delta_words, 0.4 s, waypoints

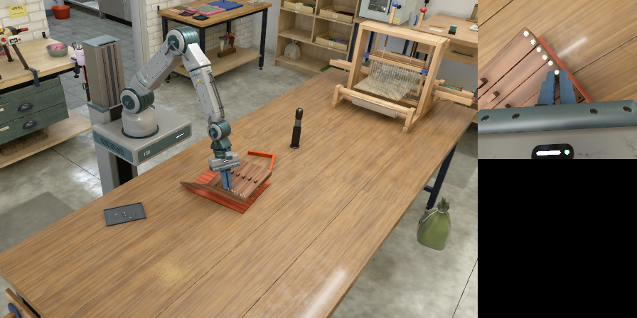R -1 1010 1328, 17 94 -28, -91 4 -42, 6. Base. Camera 1863, 2 55 83, 100 -4 0

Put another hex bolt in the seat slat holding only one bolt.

R down 1 near 1 close 6 B500500500
